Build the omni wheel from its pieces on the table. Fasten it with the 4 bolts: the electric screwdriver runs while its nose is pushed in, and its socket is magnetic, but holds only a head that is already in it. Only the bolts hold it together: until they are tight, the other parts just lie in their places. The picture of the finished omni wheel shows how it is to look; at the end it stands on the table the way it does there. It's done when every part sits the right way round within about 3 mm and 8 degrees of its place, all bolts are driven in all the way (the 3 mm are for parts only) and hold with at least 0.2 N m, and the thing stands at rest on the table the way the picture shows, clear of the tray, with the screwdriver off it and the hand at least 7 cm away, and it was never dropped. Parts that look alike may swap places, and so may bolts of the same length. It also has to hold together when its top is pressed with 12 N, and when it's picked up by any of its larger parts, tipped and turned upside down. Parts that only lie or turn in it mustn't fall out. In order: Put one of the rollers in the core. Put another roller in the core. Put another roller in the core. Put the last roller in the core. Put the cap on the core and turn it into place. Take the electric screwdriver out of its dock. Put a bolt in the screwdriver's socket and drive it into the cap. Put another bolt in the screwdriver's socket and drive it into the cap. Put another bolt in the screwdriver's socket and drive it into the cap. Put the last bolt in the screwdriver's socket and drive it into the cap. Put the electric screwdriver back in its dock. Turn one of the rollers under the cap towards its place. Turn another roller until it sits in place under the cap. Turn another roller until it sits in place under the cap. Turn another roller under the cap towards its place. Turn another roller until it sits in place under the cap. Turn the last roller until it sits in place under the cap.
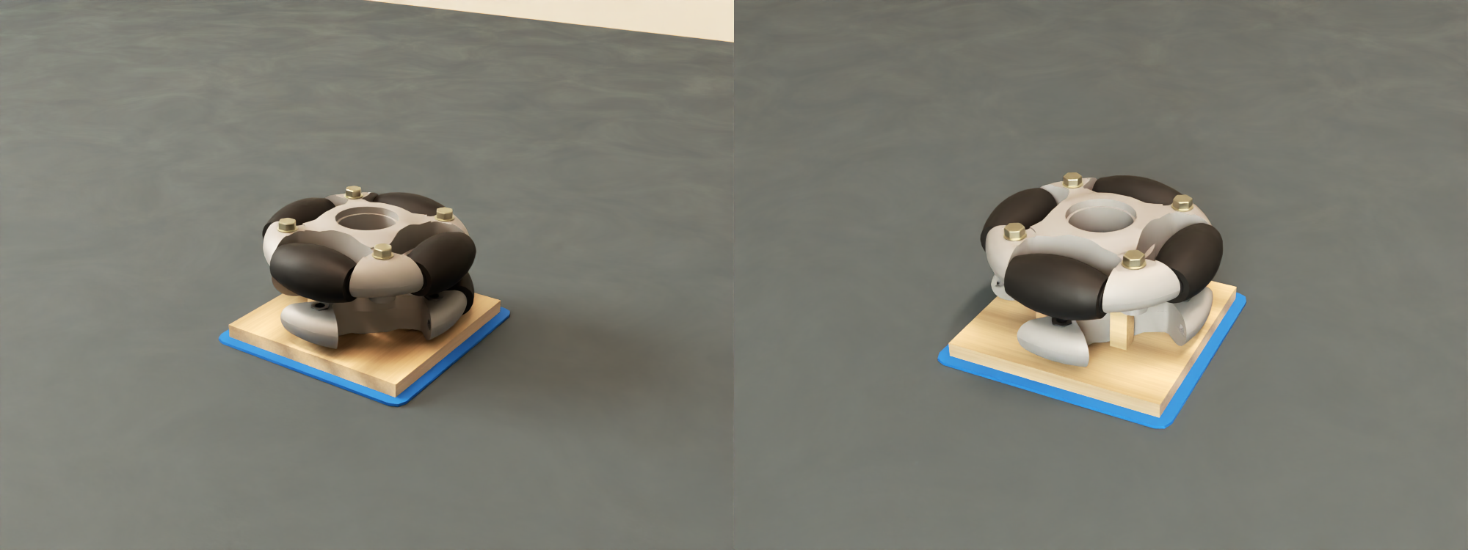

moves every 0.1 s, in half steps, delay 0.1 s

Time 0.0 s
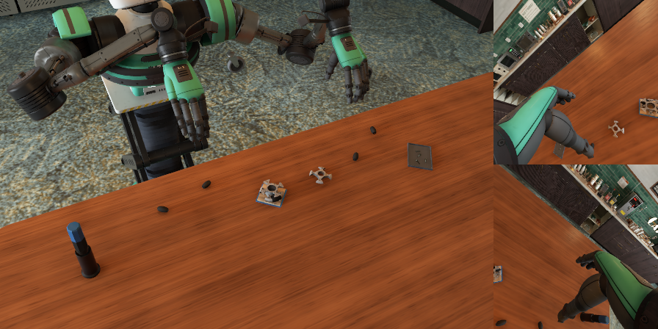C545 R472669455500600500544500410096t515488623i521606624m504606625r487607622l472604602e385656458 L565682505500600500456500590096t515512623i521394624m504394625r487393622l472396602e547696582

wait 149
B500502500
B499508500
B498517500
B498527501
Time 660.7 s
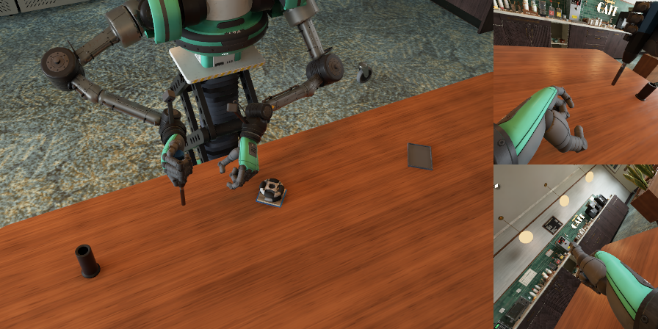C545 R471689432580495441441491420000t565595580i522542575m505541574r489538572l471549576e373677512 L483737468434571474462499593025t517481606i517425608m507456574r490460566l478461560e561710566

B499476500
B500484500
B500492500
hold
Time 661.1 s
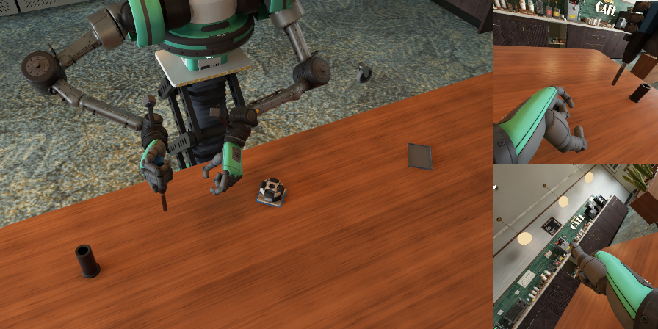C545 R463689429580495441441491420000t565595580i522542575m505541574r489538572l471549576e366677509 L475737464435571474462499593025t517481606i517426608m507456574r490460566l478461560e554710563

hold
hold
hold
hold
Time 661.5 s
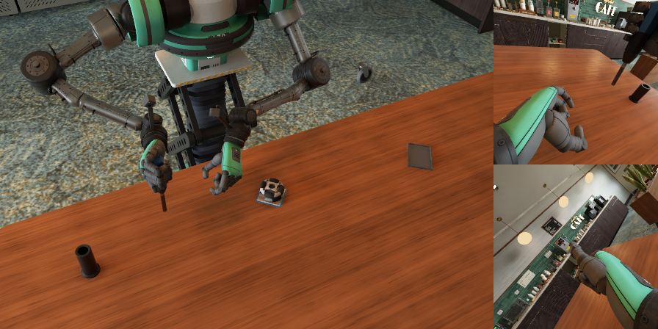C545 R463689429580495441441491420000t565595580i522542575m505541574r489538572l471549576e366677509 L475737464434571474462499593025t517481606i517426608m507456574r490460566l478461560e554710563

hold
hold
hold
hold
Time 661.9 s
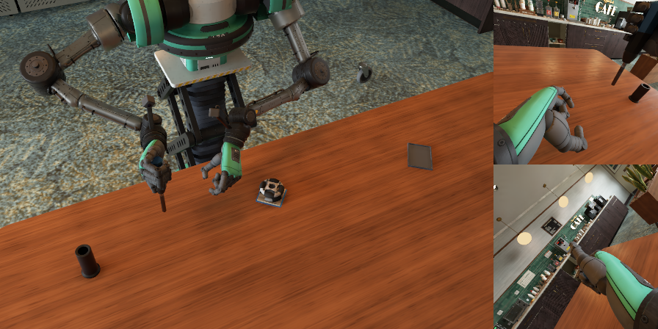C545 R463689429580495441441491420000t565595580i522542575m505541574r489538572l471549576e366677509 L475737464434571474462499593025t517481606i517425608m507456574r490460566l478461560e554710563

hold
hold
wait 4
R496498499500502500500
R483496490500506500500
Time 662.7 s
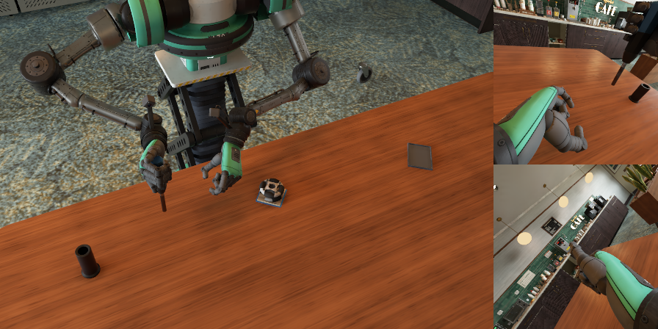C545 R463689429580495441440491420000t565595580i522542575m505541574r489538572l471549576e366677509 L475737464434571474462499593025t517481606i517425608m507456574r490460566l478461560e555710563

R465496480500512502500
R442500471500520502500
R427502465502526502500
R422500462500530500500
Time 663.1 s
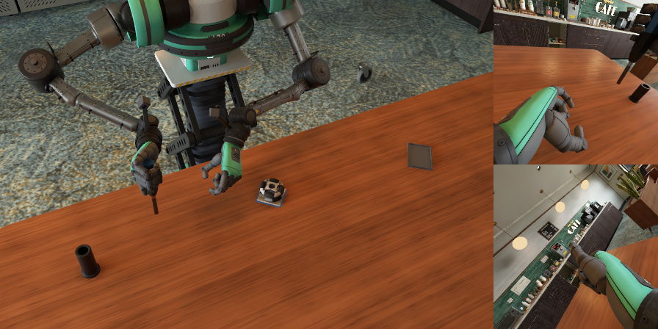C545 R454689424573495432432491427000t565595580i522542575m505541574r489538572l471549576e364674510 L475737464434571474462499593025t517481606i517425608m507456574r490460566l478461560e555710563

R422498460500534500500
R424500459500538500500
R424498459502542500500
R422500460502542502500
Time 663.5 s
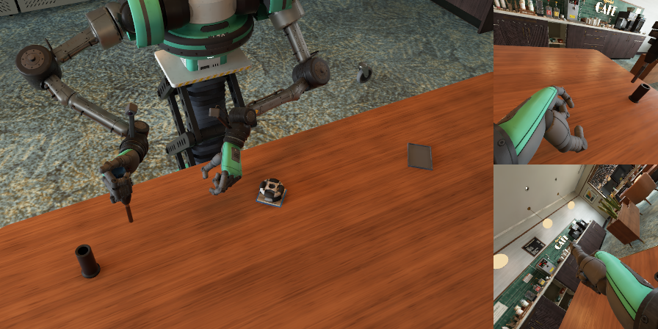C545 R436689414554494416416491446000t565595580i522542575m505541574r489538572l471549576e365675509 L475737464434571474462499593025t517481606i517425608m507456574r490460566l478461560e555710563

R418500460500542502500
R418500460500542500500
R420500458500542500500e520522485
R422502458500542500500
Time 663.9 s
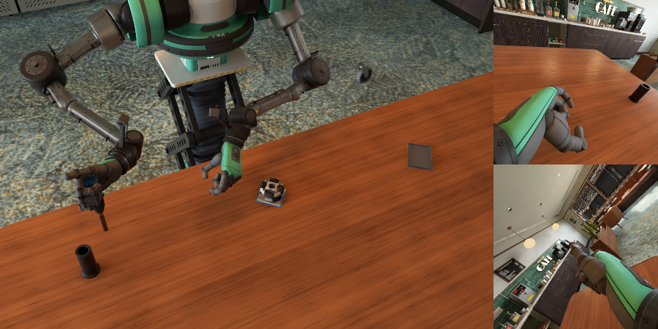C545 R418689405527495404404491474000t565595580i522542575m505541574r489538572l471549576e368679508 L475737464434571474462499593025t517481606i517425608m507456574r490460566l478461560e555710563

R433510462502538500500
R454528476502526500500
R476546487502514500500
R492554497
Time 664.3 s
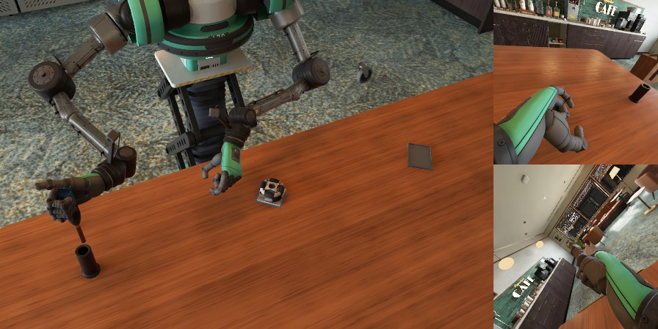C545 R405694398505495400401491496000t565595580i522542575m505541574r489538572l471549576e373685505 L475737464434571474462499593025t517481606i517425608m507456574r490460566l478461560e555710563

R498554502
R501554504
R503552504
R500550502e516518498
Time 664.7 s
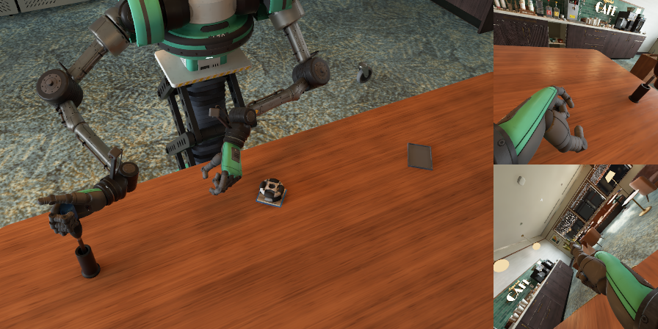C545 R404707398503495400400491497000t565595580i522542575m505541574r489538572l471549576e376691506 L475737464434571474462499593025t517481606i517425608m507456574r490460566l478461560e555710563

R500548502
R500540502
R500532502
R500514502
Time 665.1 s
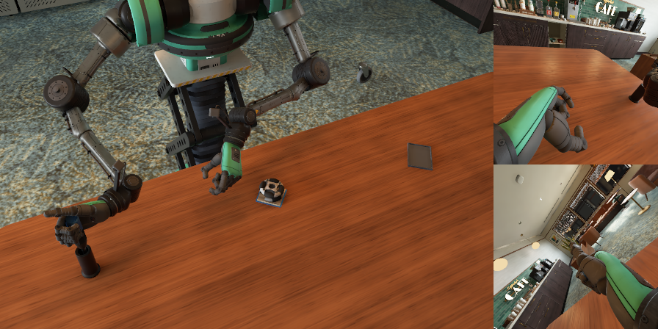C545 R404716398503495400400491497000t565595580i522542575m505541574r489538572l471549576e379694506 L475737464434571474462499593025t517481606i517425608m507456574r490460566l478461560e554710564

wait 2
R500498500
hold
R500500500
R498504500
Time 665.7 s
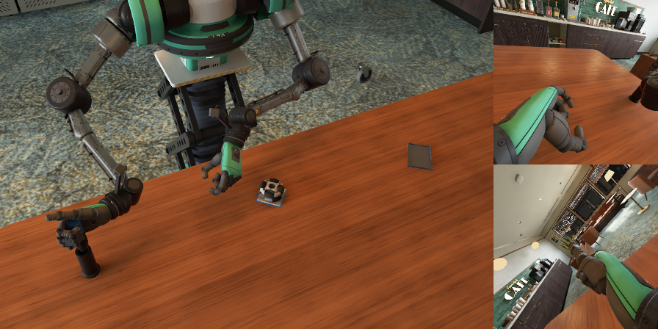C545 R404717399503495400400491497000t565595580i522542575m505541574r489538572l471549576e380695506 L475737464434571474462499593025t517481606i517426608m507456574r490460566l478461560e554710564

R498508500
R500508500
R502508500
R502508502
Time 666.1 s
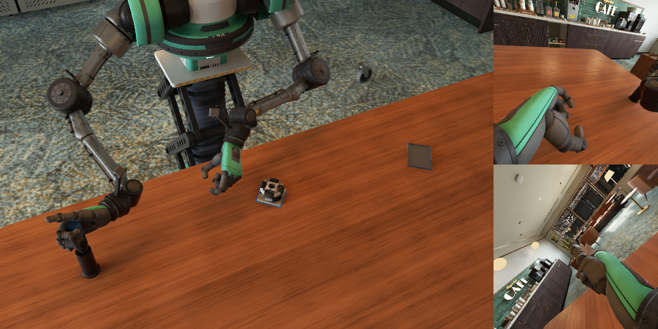C545 R404719398503495400400491497000t565595580i522542575m505541574r489538572l471549576e380696506 L475737464434571474462499593025t517481606i517425608m507456574r490460566l478461560e554710564

R500510502
R500510502
R502510502
R502510502
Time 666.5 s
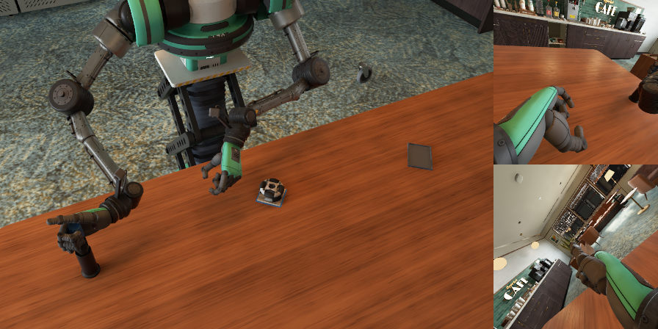C545 R404721398503495400400491497000t565595580i522542575m505541574r489538572l471549576e381696506 L475737464434571474462499593025t517481606i517425608m507456574r490460566l478461560e554710563

R502496500
R502496502
hold
hold
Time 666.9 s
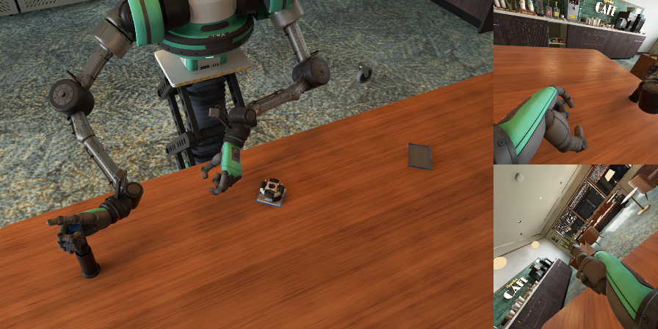C545 R404721398504495400400491497000t565595580i522542575m505541574r489538572l471549576e381696506 L475737464434571474462499593025t517481606i517425608m507456574r490460566l478461560e554710564

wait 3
Ri500500499m500500497r500500497
Rt500499501i500504516m500501506r500501499
Rt503498502i502536542m500517537r500505520l500502506
Rt503495504i507585533m500565552r497540547l497519522
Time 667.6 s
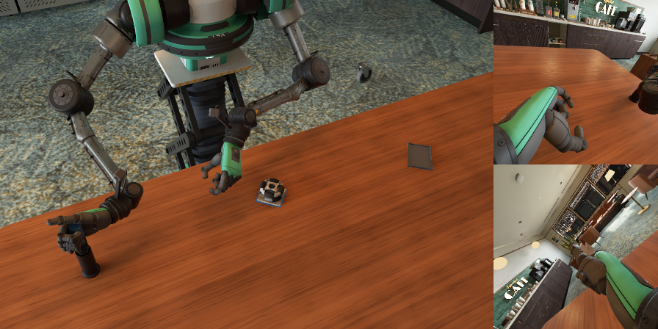C545 R404721398504495400400491497000t565595580i522542584m505540577r489538573l471549576e381696506 L475737464434571474462499593025t517481606i517425608m507456574r490460566l478461560e554710564

Rt502495505i513598501m500607523r491591536l488552522
R500500500t501495505i511567482m501597492r488604501l482568501
Ri506525482m500555474l484551488
Rt501498501i502508492m500515486l491524485
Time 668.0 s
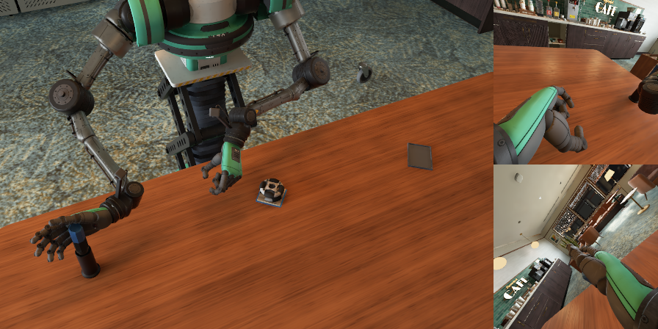C545 R404721399503495400400491497039t568589586i533640600m506646610r479633609l457608596e381696506 L475737464434571474462499593025t517481606i517425608m507456574r490460566l478461560e555710564

R500500500498500500500i501505494m500506492r499507491l496508491
Rm500505494l498505495
Rm500505494
Rm500504494
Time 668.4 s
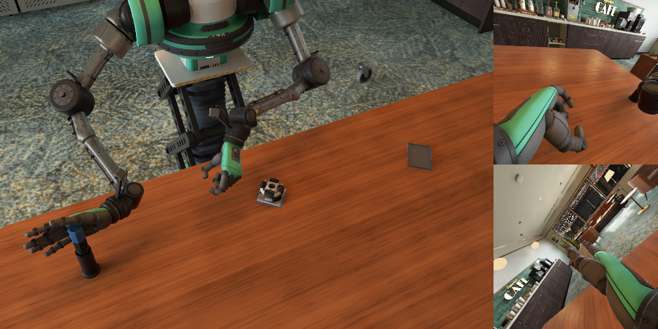C545 R404721399503495400400491497047t569588586i534646593m505654602r477648594l451623583e381697506 L475737464434571474462499593025t517481606i517425608m507456574r490460566l478461560e554710564

Rm500502497
R500498502
R492500515
R482500531
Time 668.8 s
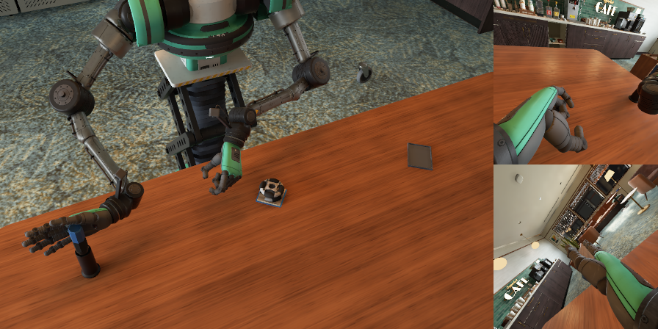C545 R404721399503495400400491497049t569588586i534646593m505657598r477648593l451624582e380696507 L475737464434571474462499593025t517481606i517426608m507456574r490460566l478461560e554710564

R474496546
R469488555
R472476564
R479462573500496500500
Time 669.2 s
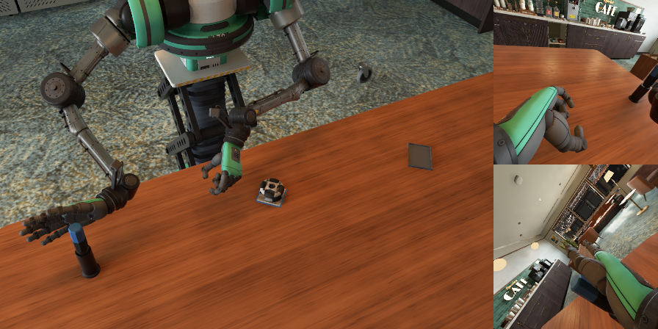C545 R398720409503495400400491497049t569588586i534646593m505657598r477648593l451624582e370690512 L475737464434571474462499593025t517481606i517425608m507456574r490460566l478461560e554710564

R501466583500490500500
R522480588500484500500
R532492593498482500500
R536498594498480500500
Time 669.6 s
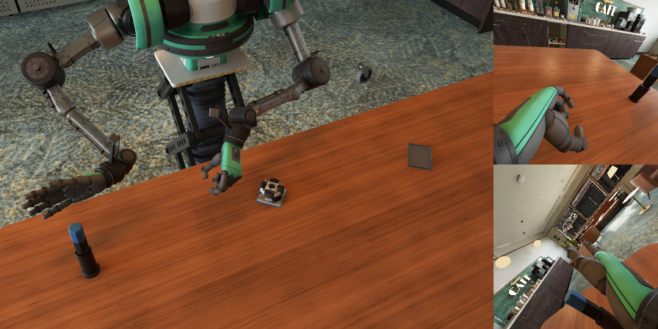C545 R400714427512496401401491489049t569588586i534646593m505657598r477648593l451624582e361676516 L475737464434571474462499593025t517481606i517425608m507456574r490460566l478461560e555710564

R536502590498480498500
R537500584498482498500
R531500569498484500500
R523500549500488500500
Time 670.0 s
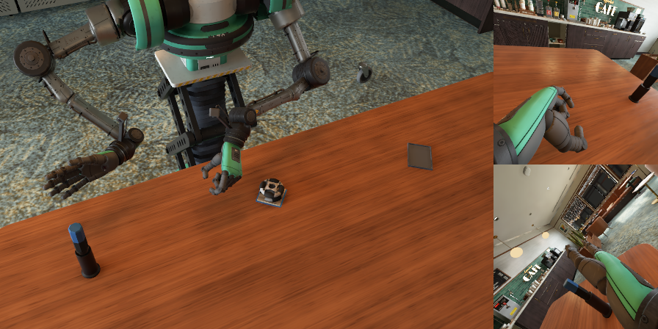C545 R408714446525495403403491476049t569588586i534646593m505657598r477648593l451624582e359671517 L475737464434571474462499593025t517481606i517425608m507456574r490460566l478461560e554710564

R512500527
hold
hold
hold
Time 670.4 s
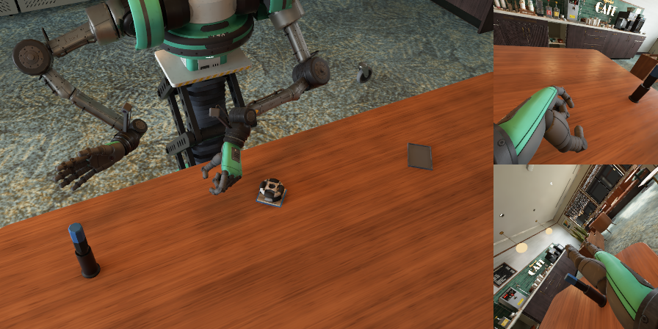C545 R410714450528495404404491472049t569588586i534646593m505657598r477648593l451624582e359670517 L475737464434571474462499593025t517481606i517425608m507456574r490460566l478461560e554710564

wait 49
Li500501501
Lt500496498i499503507
Lt501485491i499515515
Lt503479482i500522515
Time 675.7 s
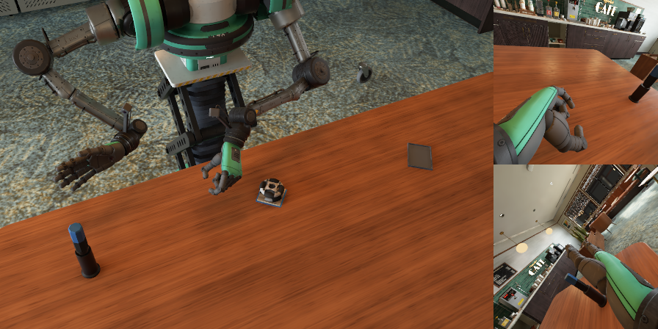C545 R410714450528495404404491472049t569588586i534646593m505657598r477648593l451624582e359670517 L475737464434571474462499593018t517476604i516429616m507456574r490460566l478461560e554710564

Lt503481479i501522509
Lt503489485i502516502l499500500
Lt501495491i501508499
Lt501498496i501504499
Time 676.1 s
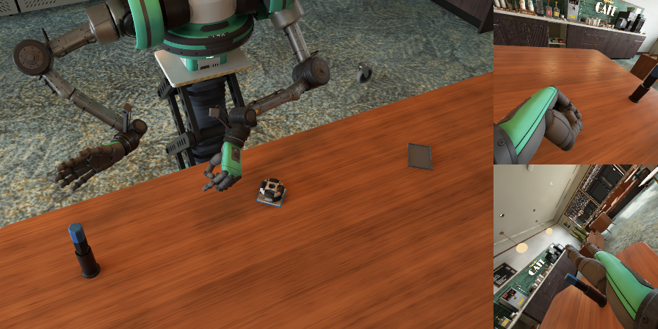C545 R410714450528495404404491472049t569588586i534646593m505657598r477648593l451624582e359670517 L475737464434571474462499593000t520457584i517451625m507456574r490460566l478461560e554710564

Lt500499497
hold
Lt500500499
L501496496496502497500
L506490487485506494500
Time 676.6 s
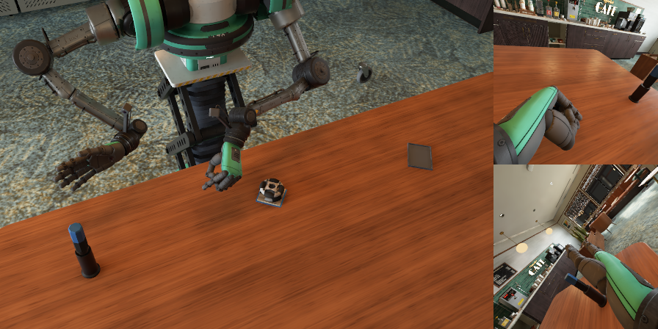C545 R410714450528495404404491472049t569588586i534646593m505657598r477648593l451624582e359670517 L475737464434571474462499593000t521456581i518452625m507456574r490460566l477461560e555710563

L511482476474512489500
L514474470465516482500e506498501
L516466466454520476500
L518462465445526467500
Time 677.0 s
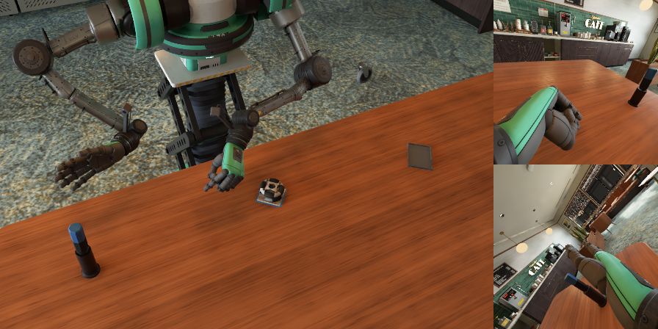C545 R410714450528495404404491472049t569588586i534646593m505657598r477648593l451624582e359671517 L478732457440571463475527593000t521456581i518452625m507456574r490460566l477461560e556709563

L518458467438530460500e510494503
L515456474433534452500
L512460484429538447500
L509468495426540441500
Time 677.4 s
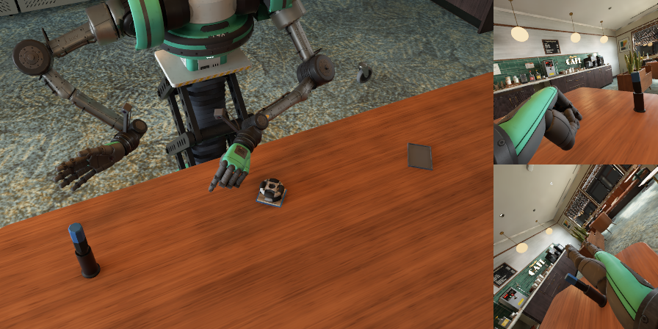C545 R410714450528495404404491472049t569588586i534646593m505657598r477648593l451624582e359670517 L481724451451568445508566575000t521456581i518452625m507456574r490460566l477461560e559707563

L507480505423544435500
L506494517424546431500
L508508527428548431500
L511522535433552432500
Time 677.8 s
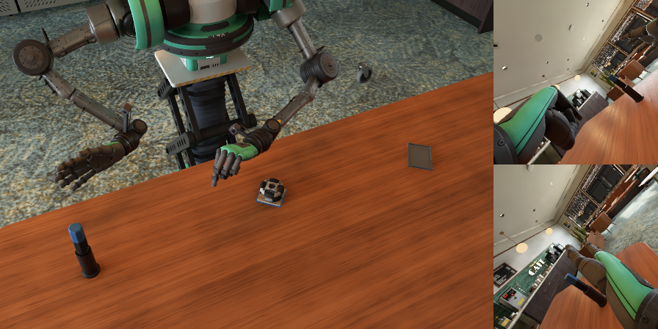C545 R410714450528495404404491472049t569588586i534646593m505657598r477648593l451624582e359670517 L483720453461553425561576522000t521456581i518452625m507456574r490460566l477461560e562706564

L515536540439554435500e514488498
L522546546446552439500
L526552547455550445500e510490501
L532552544461548451500e506492499
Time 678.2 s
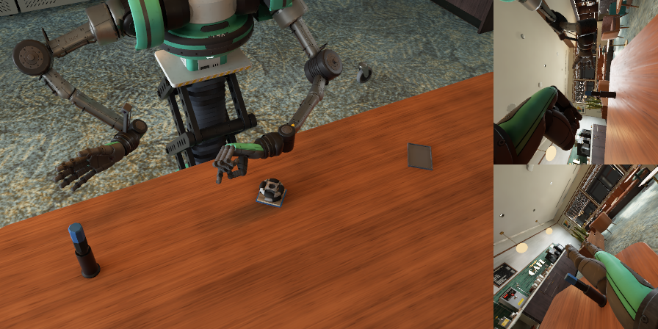C545 R410714450528495404404491472049t569588586i534646593m505657598r477648593l451624582e359670517 L487729463451538421587531461000t521456581i518452625m507456574r490460566l477461560e565703564

L534552542470544457500
L533544536477538465500e508492497
L530536530484530472500
L523526523491522481500e504498499
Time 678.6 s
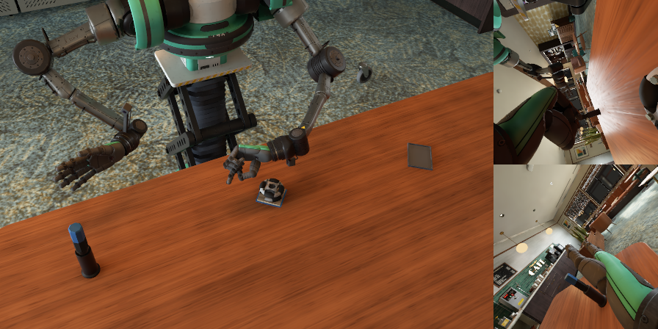C545 R410714450528495404404491472049t569588586i534646593m505657598r477648593l451624582e359671517 L493738471441538429578501437000t521456581i518452625m507456574r490460566l477461560e566702565

L514514514496514488500
L505506505
hold
L500498500500500500500
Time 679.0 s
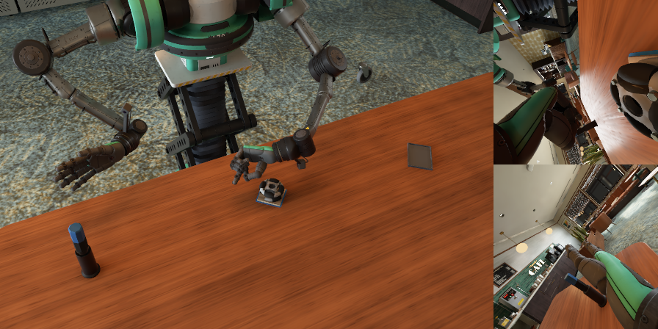C545 R410714450528495404404491472049t569588586i534646593m505657598r477648593l451624582e359670517 L496741473438540432572493431000t521456581i518452625m507456574r490460566l477461560e567702564

hold
hold
L500500500
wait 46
L498504498
L492514497
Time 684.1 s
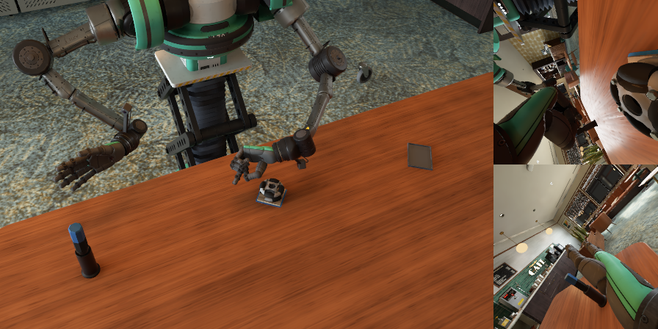C545 R410714450528495404404491472049t569588586i534646593m505657598r477648593l451624582e359670517 L495742473438540432572493431000t521456581i518452625m507456574r490460566l477461560e567702564

L485526494
L481536492
L481538490
L483534492500502500500
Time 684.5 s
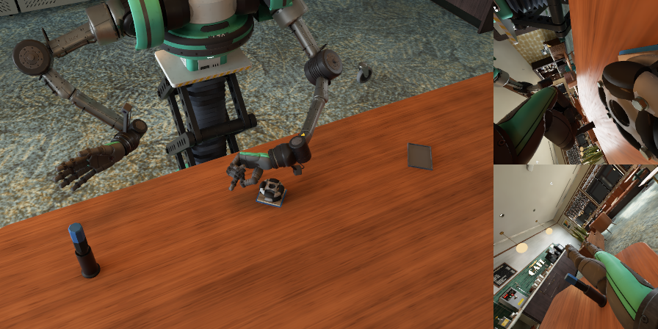C545 R410714450528495404404491472049t569588586i534646593m505657598r477648593l451624582e359670517 L492748471438540433572494430000t521456581i518452625m507456574r490460566l477461560e562704562

L487524494
L494512497
hold
hold
